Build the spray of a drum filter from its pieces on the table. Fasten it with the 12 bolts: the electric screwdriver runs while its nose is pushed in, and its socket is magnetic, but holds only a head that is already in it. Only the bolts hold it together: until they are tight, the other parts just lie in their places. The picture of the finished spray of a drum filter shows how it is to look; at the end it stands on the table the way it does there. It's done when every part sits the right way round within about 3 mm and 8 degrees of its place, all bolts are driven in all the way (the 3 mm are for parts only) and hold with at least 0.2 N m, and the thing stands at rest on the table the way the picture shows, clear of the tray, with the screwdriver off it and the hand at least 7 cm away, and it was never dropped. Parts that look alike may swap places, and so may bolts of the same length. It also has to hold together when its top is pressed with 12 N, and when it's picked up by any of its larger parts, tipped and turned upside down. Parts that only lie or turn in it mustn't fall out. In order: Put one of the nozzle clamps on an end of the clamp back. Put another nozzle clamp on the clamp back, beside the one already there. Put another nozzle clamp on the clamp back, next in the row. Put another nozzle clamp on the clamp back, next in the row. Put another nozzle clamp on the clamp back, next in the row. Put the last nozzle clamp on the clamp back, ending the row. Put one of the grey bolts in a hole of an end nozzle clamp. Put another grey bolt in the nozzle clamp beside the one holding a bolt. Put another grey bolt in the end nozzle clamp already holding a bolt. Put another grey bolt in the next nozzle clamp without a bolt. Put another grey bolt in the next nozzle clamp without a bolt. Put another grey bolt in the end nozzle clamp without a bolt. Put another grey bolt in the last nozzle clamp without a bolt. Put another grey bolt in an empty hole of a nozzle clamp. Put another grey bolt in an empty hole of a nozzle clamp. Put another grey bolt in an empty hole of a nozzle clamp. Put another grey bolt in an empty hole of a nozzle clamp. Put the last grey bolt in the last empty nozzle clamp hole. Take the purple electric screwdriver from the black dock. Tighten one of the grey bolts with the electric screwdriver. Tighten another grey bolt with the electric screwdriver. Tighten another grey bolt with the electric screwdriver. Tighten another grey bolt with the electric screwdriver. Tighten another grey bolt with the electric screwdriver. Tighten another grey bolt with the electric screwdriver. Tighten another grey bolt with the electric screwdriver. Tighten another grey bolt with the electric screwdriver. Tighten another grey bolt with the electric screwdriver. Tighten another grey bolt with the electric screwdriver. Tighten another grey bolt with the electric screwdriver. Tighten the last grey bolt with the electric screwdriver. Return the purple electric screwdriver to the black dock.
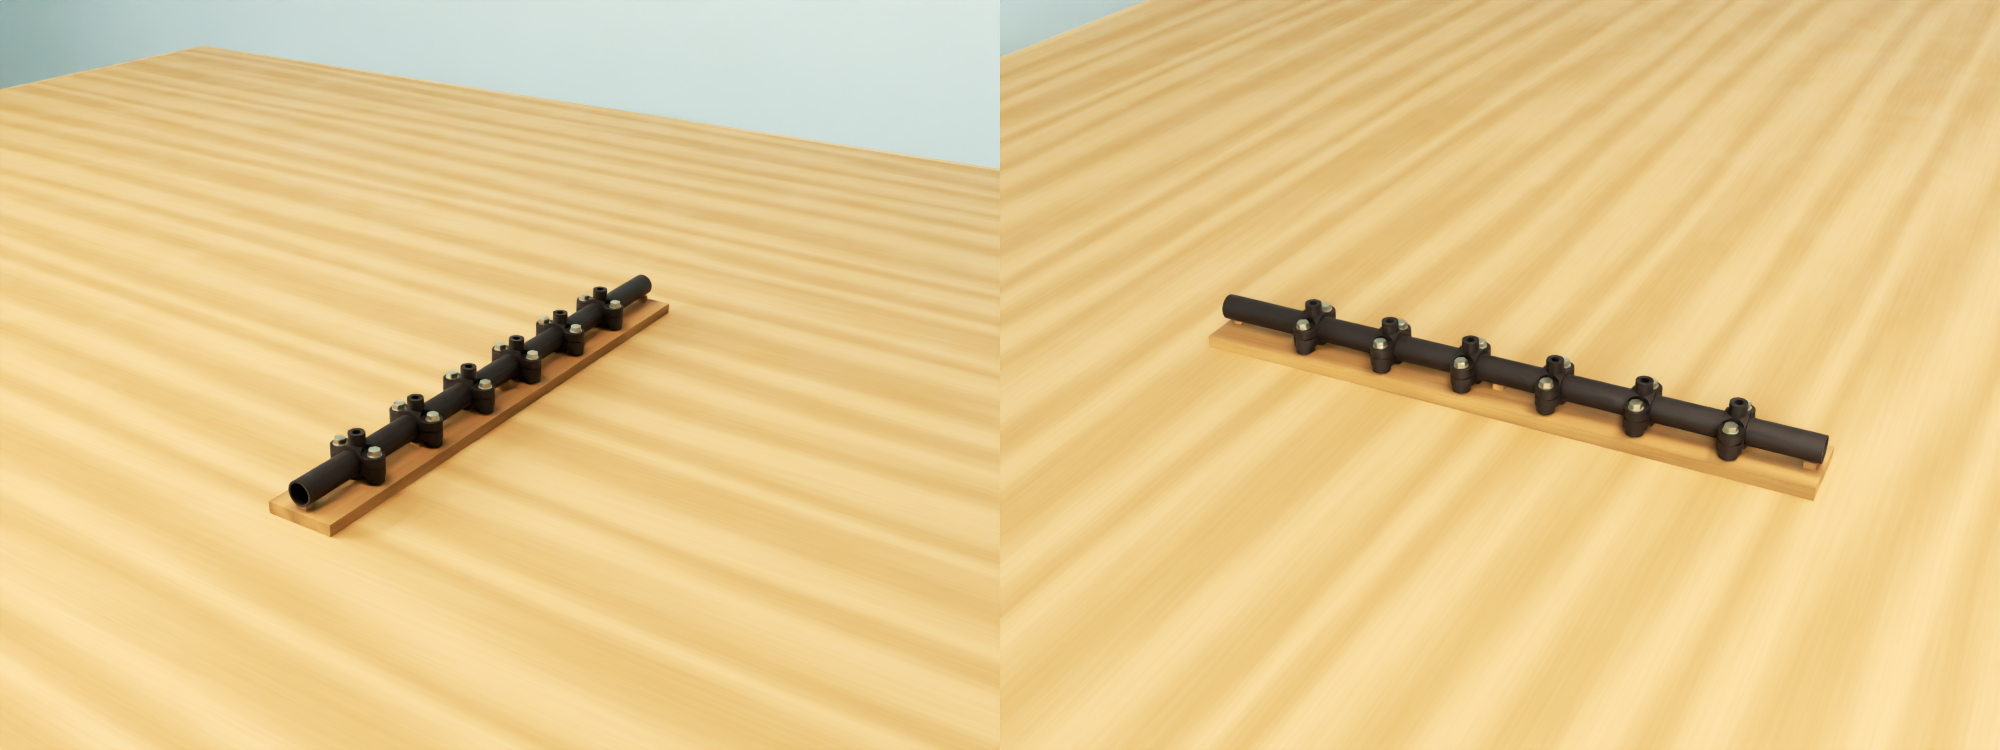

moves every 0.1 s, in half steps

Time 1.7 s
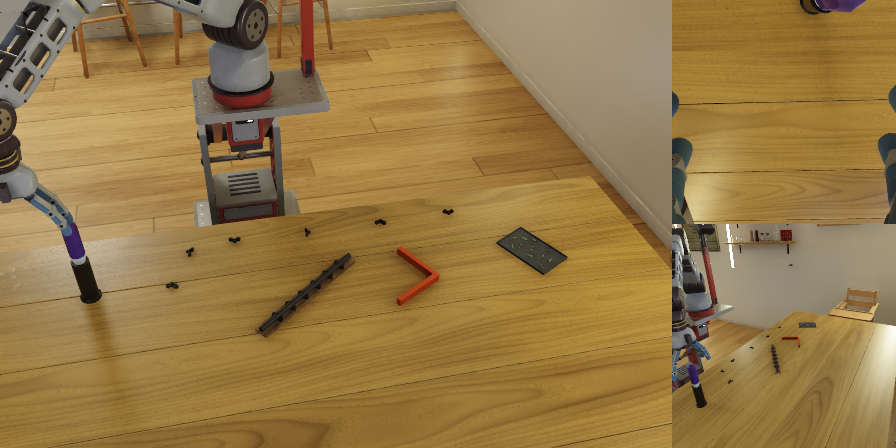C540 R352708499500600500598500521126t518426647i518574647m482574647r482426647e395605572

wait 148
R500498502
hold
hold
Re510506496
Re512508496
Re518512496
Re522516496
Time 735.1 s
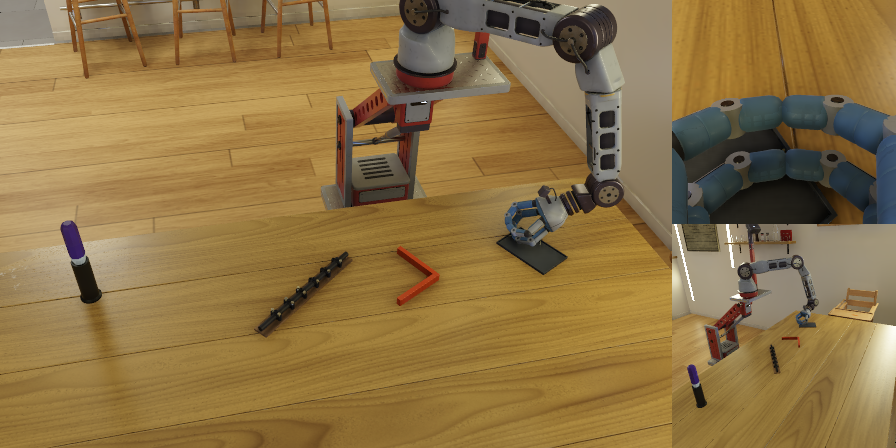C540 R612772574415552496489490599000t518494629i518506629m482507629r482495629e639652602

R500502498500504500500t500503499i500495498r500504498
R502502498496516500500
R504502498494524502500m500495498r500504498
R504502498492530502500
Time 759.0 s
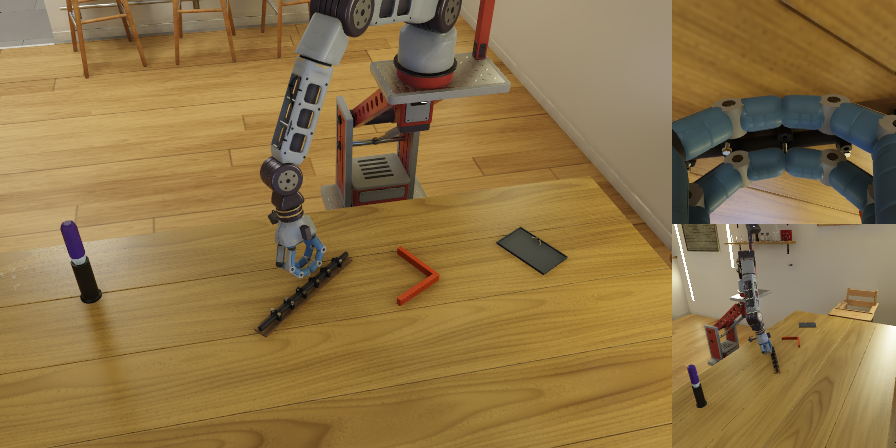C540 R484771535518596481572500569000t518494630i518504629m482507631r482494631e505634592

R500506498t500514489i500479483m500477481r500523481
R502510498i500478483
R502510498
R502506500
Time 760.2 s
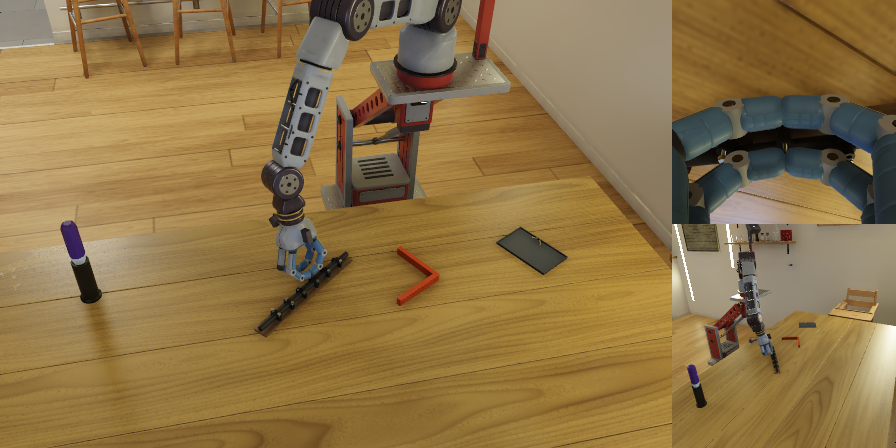C540 R484773535518596481573500568000t518494629i518504629m482507631r482494631e505636592

R502502498500498500500
hold
R502502498500502500500
hold
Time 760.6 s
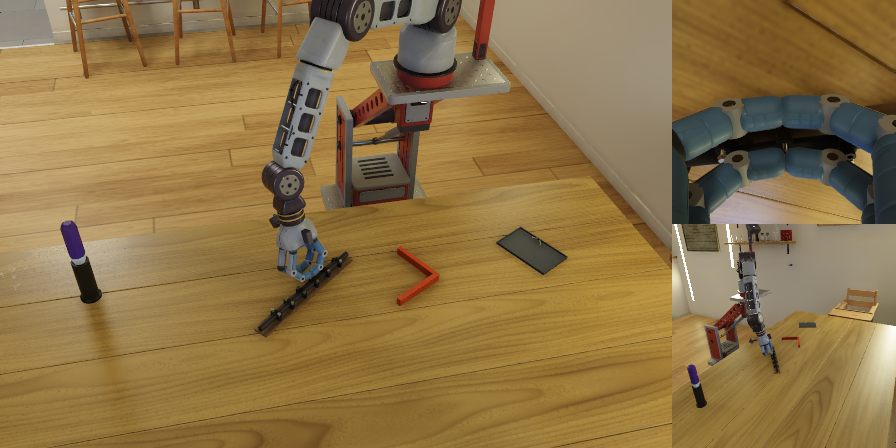C540 R485773534518596481573500568000t518494629i518504629m482507631r482494631e505636592

R500502500
R500502500500498500500
hold
hold
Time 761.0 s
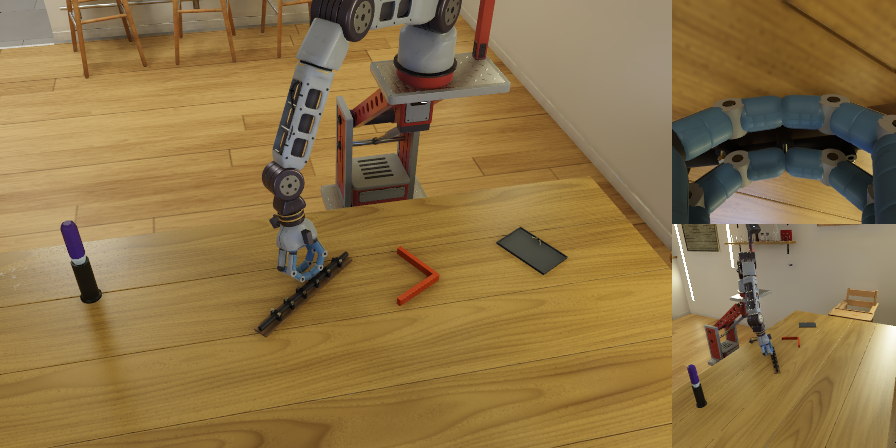C540 R485773534518596481573500569000t518494629i518504629m482507631r482494631e505636591

hold
R500502500
hold
hold
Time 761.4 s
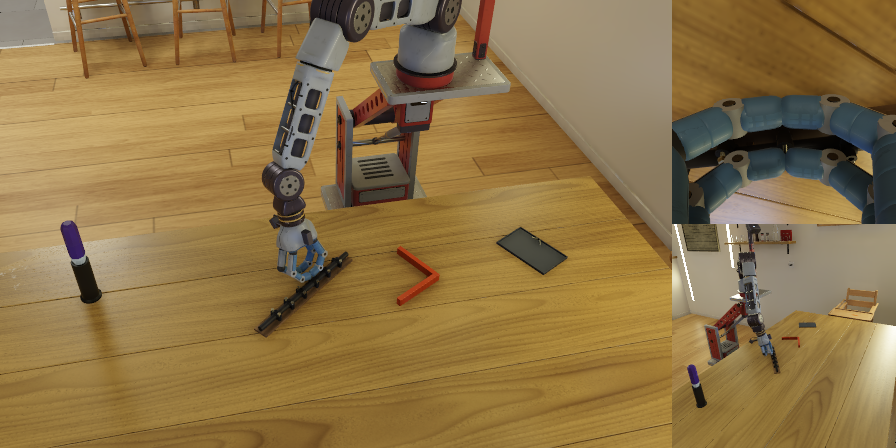C540 R485774534518596481573500569000t518494629i518504629m482507631r482494631e505636591

R500502500
hold
R500504500
R500500500
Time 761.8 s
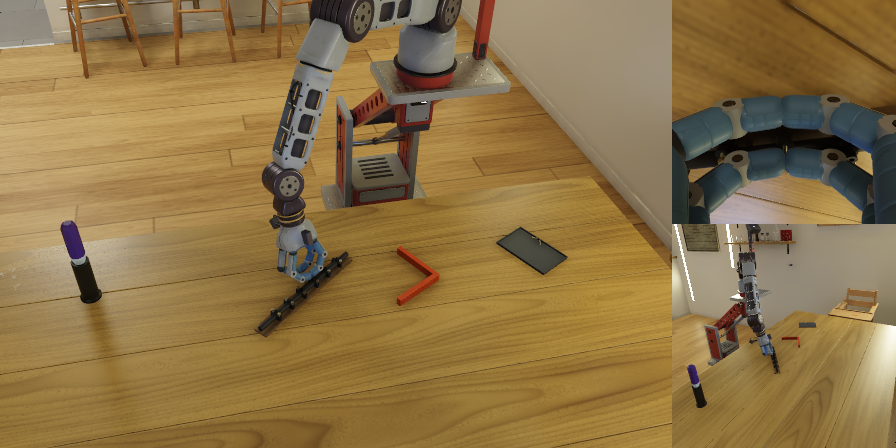C540 R485774534518596481573500569000t518494629i518504629m482507631r482494631e505637591

hold
hold
hold
hold
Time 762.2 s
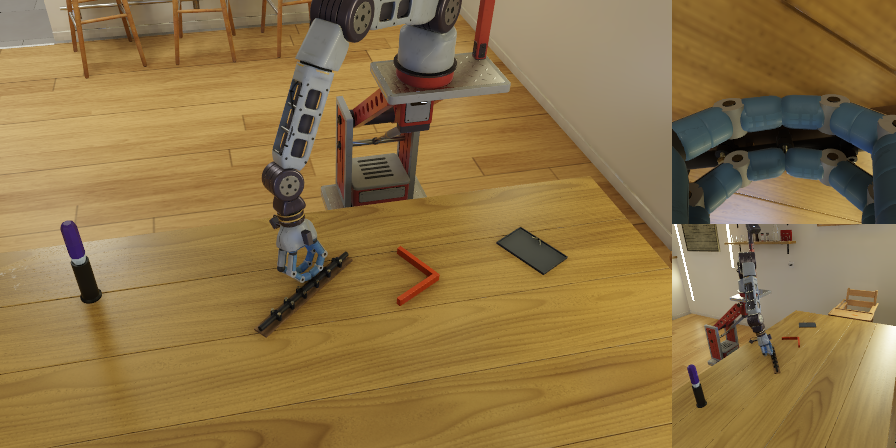C540 R485774534518596481573500569000t518494629i518504629m482507631r482494631e505636591

hold
hold
hold
hold
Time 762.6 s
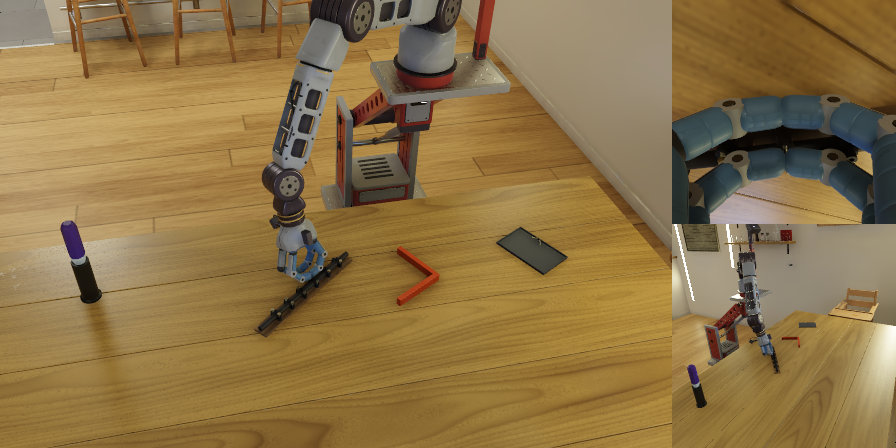C540 R485774534518596481573500569000t518494629i518504629m482507631r482494631e505636591

hold
hold
hold
hold
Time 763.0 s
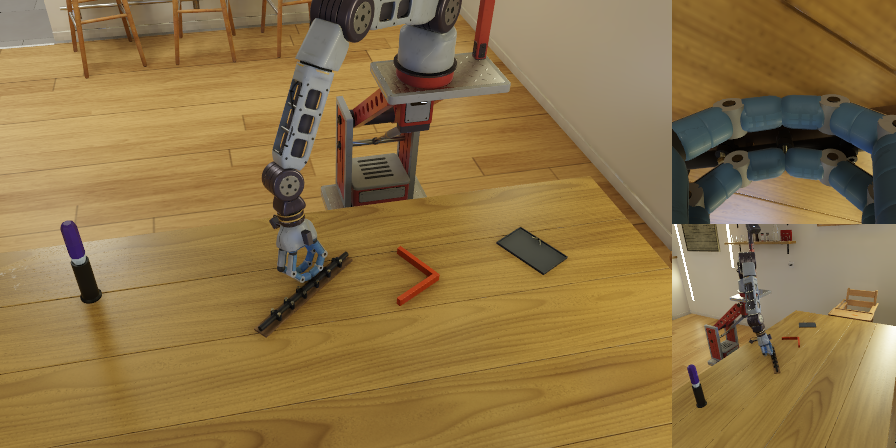C540 R485774534518596481573500569000t518494629i518504629m482507631r482494631e505636591

hold
hold
hold
Rt500513491i500480485m500478483r500522483
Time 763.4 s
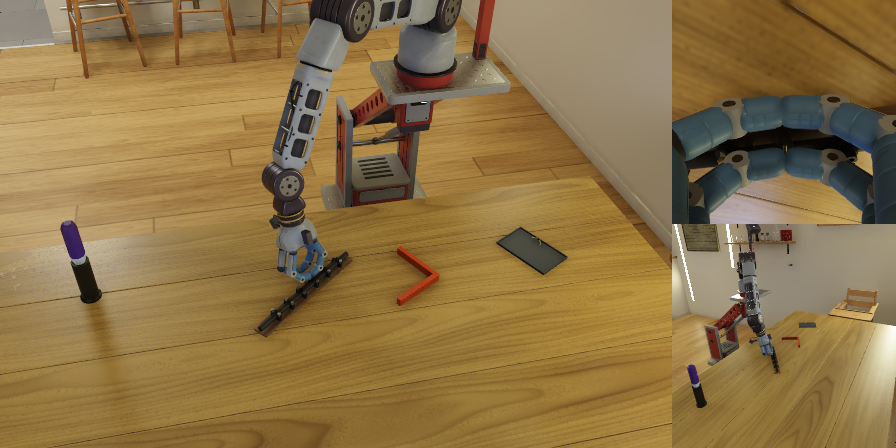C540 R485774534518596481573500569000t518494629i518504629m482507631r482494631e505636591

Rt500507495i500489492m500486490r500513490
Rt500499500i500500499m500498498r500502498
Rt500496501i500506501m500503500r500497500
Rr500496500
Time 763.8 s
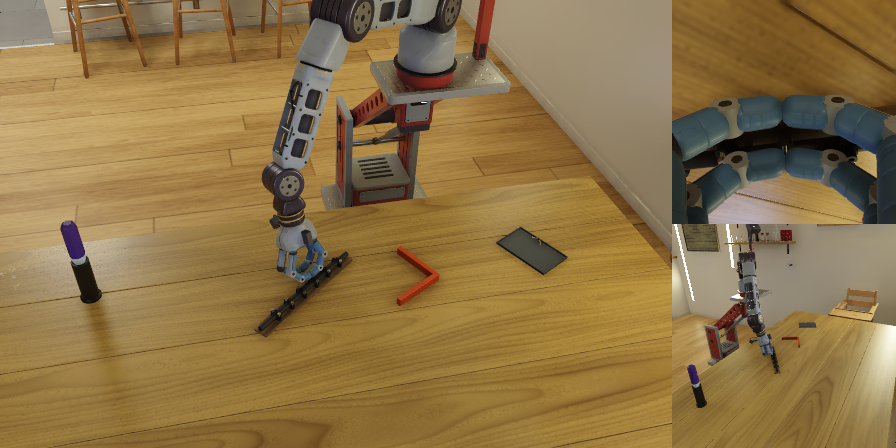C540 R485774534518596481573500569000t518492630i518507630m482508630r482493630e505636591

Rm500504501
Rt500498500i500503500m500503500r500497500
Rt500497500r500497500
Ri500502500r500498500
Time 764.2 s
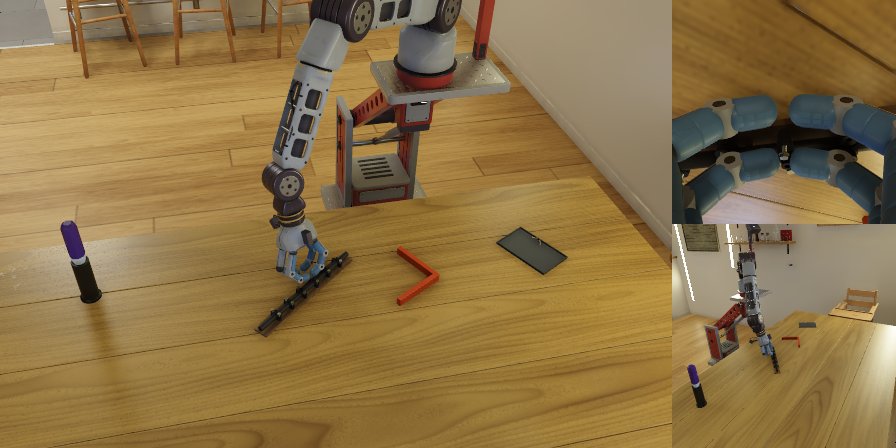C540 R485774534518596481573500569006t518489630i518511630m482511630r482489630e505636591

Rm500501500
Rt500498500i500503500m500503500r500498500
hold
Rm500502500
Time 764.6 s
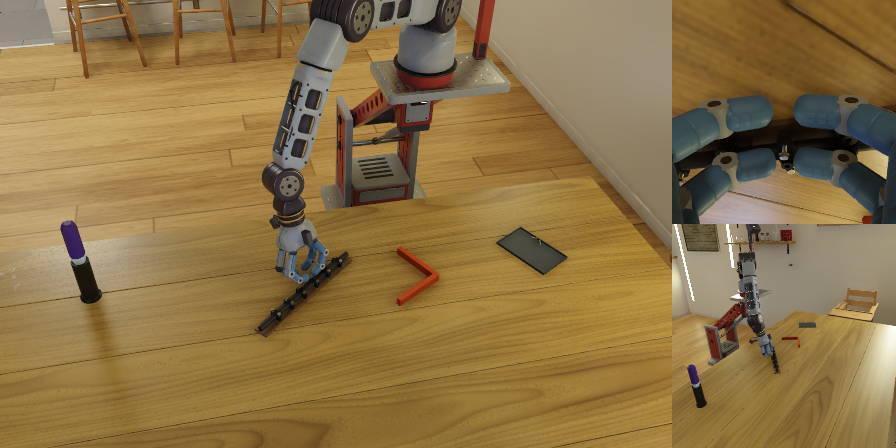C540 R485774534518596481573500569011t518486630i518514630m482514631r482486631e505636591

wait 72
R500496500
R500490500
R506482500500494500500
R512474502498484500500
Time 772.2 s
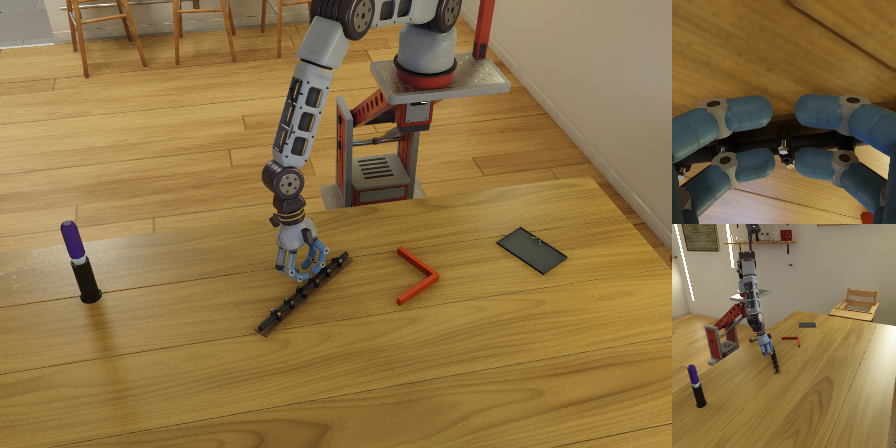C540 R485772534519596481572500570012t518486630i518514630m482514631r482486631e505635592

R524470504498470500500
R536470507498456500500
R550474507498442500500
R558480509496432498500
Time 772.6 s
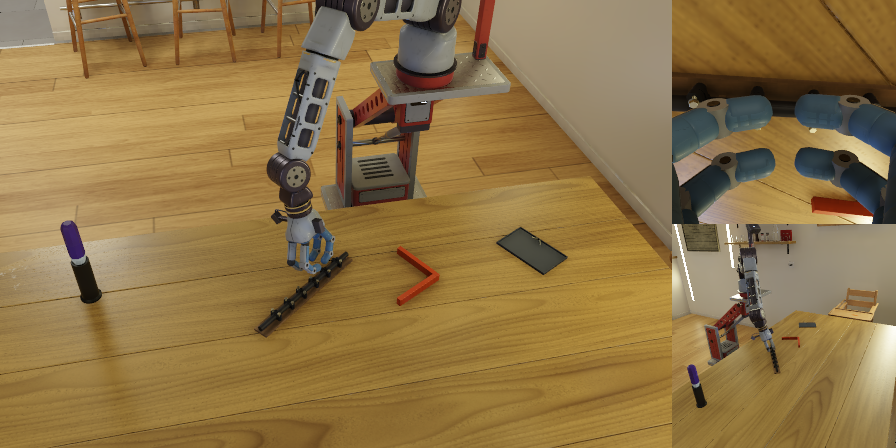C540 R492766535523596485549502587012t518486630i518514630m482514631r482486631e509630592

R564488509494426496500
R566492509492426496500
R566492507492426494500
R568492507492426492500
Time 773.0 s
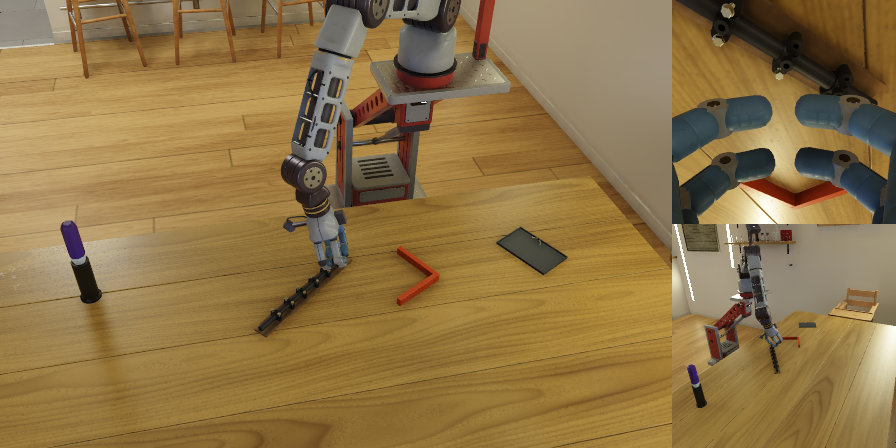C540 R505764537530595494500506600012t518486630i518514630m482514631r482486631e514628589

R568494507492426492500
R570494509492426490500
R570494509490426488500
R572494509490428486500
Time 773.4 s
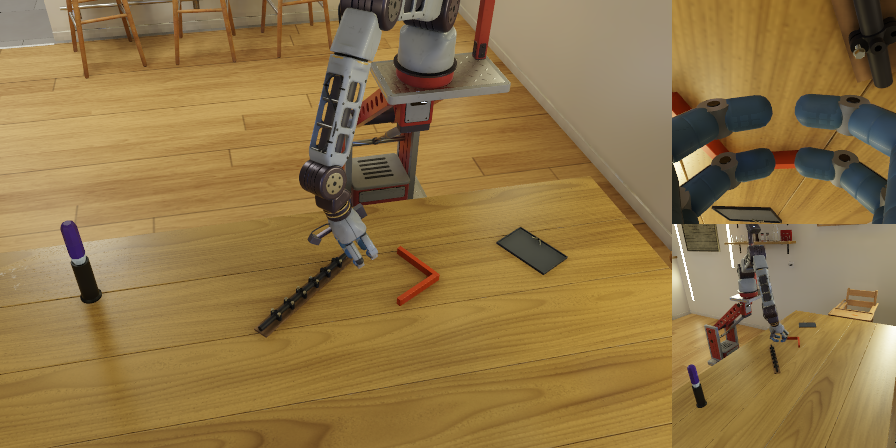C540 R519763539536593506451513586012t518486630i518514630m482514631r482486631e521628585

R572496513490428486500
R572498513490428484500
R574498515490428482500
R576496515490428480500
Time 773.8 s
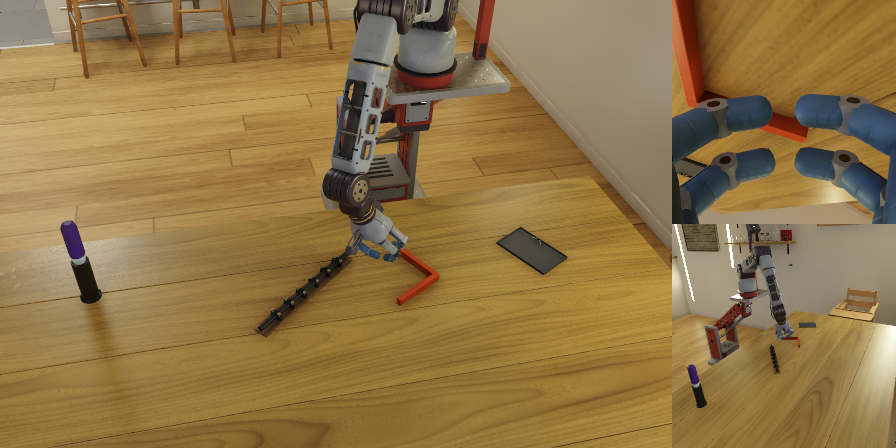C540 R534762542540590519418525551012t518486630i518514630m482514631r482486631e529629582

R576494517490428480500
R574494517490430478500
R574494517490430476500
R574496519492430476500
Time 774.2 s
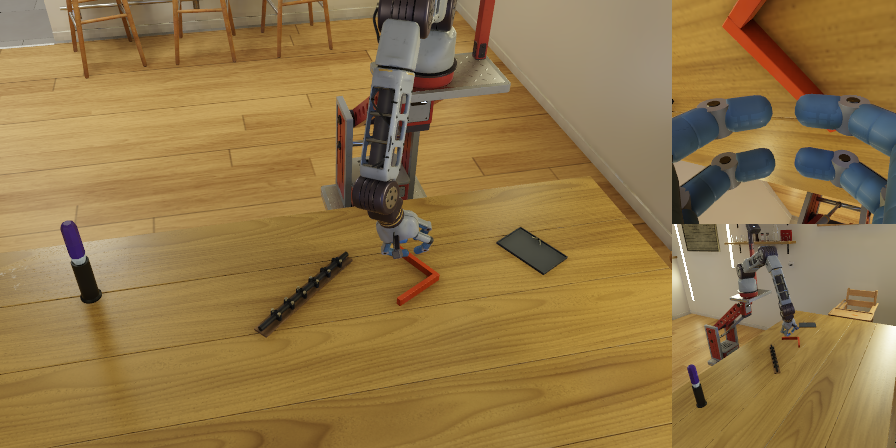C540 R549761546539586533409540504012t518486630i518514630m482514631r482486631e539630578

R574498519492430474500
R572500521492432472500
R570500525494432470500
R570500527494432470500
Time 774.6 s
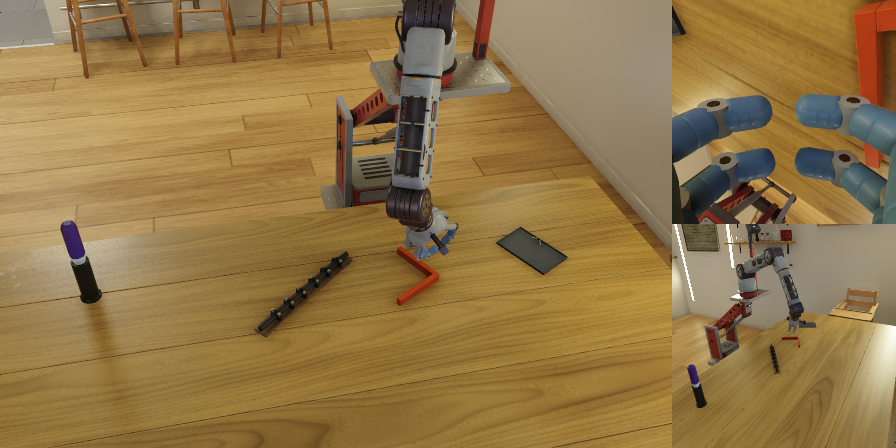C540 R564760551535581547426555461012t518486630i518514630m482514631r482486631e550632575

R570502527496432470500
R570502527497434468500
R568504527499434466500
R568502527499434464500
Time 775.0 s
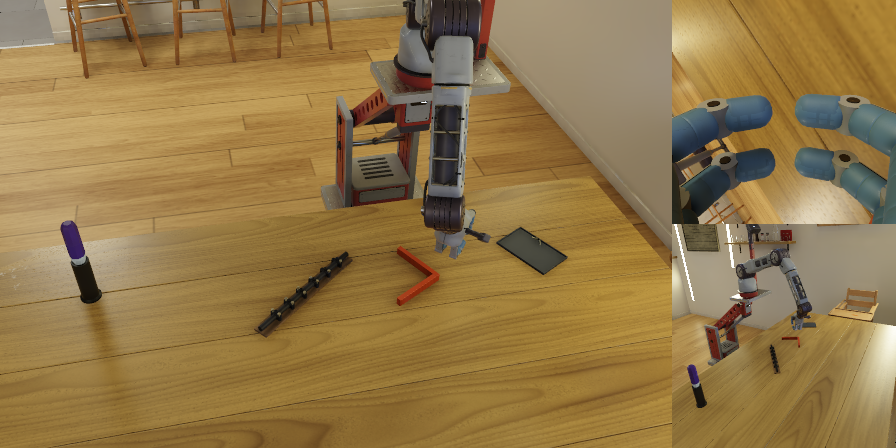C540 R578760557527576560466566433012t518486630i518514630m482514631r482486631e562635573

R566502527501434464500
R566498529503436462500
R564500531505438462500
R562500531505438460500
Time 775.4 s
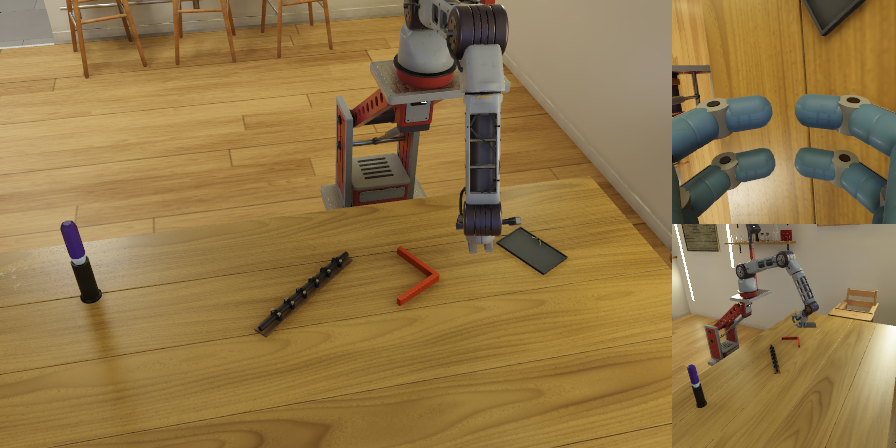C540 R591760563516569570515569429012t518486630i518514630m482514631r482486631e575639573

R560500529505438460500
R560502527507438458500
R562504527509438458500
R560506525511438458500
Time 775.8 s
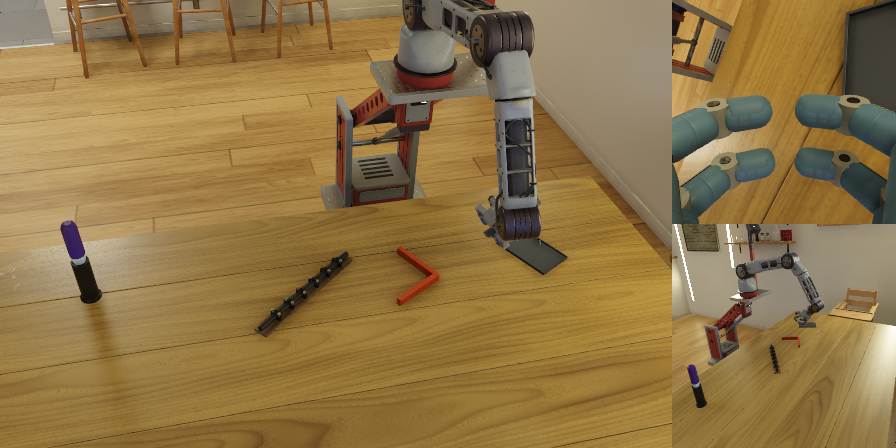C540 R602760569502563577562560449012t518486630i518514630m482514631r482486631e588644574

R556504527513440458500
R556504525515442456500
R556506525515442456500
R558510521517442456500
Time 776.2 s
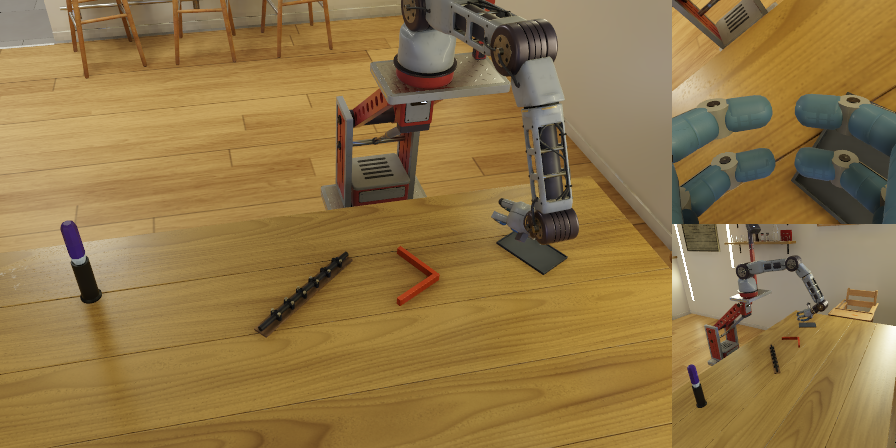C540 R613761575487558581591539486012t518486630i518514630m482514631r482486631e601649577

R556512519519444456500
R554516519519446458500
R546520517517452462500
R538522513514462470500
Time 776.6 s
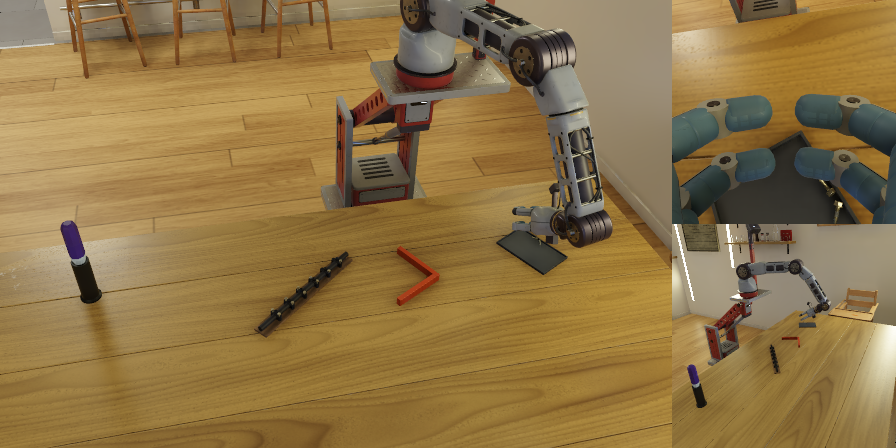C540 R623764578472554580596511526012t518486630i518514630m482514631r482486631e613657581

R526520508512476480500
R516514504506486488500
R506510502
R502504500500498498500
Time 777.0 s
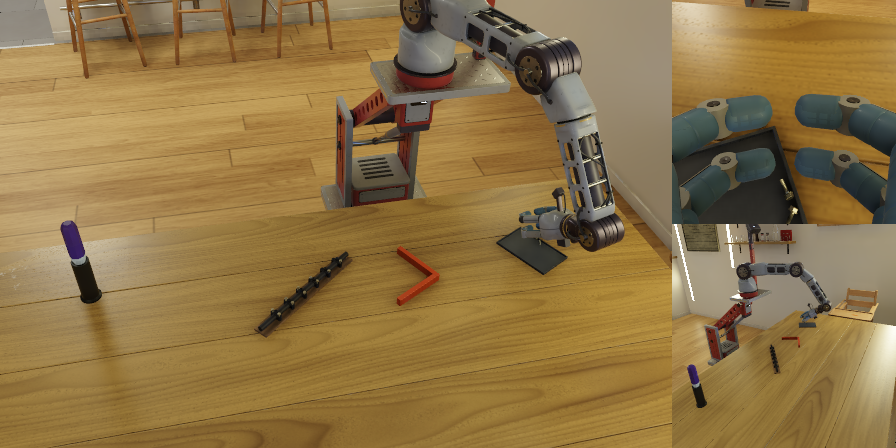C540 R627767580468552579593500538012t518486630i518514630m482514631r482486631e617662583

hold
hold
hold
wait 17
R500502498500496500500
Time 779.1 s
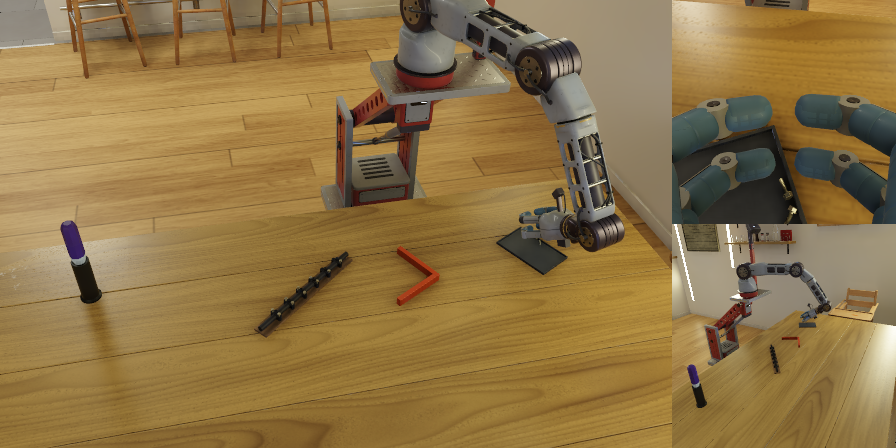C540 R627767580468552579592500538012t518486630i518514630m482514631r482486631e617663583

R500504494500490500500
R500506492500486500500
R500506492500484500500
R500506490500482500500
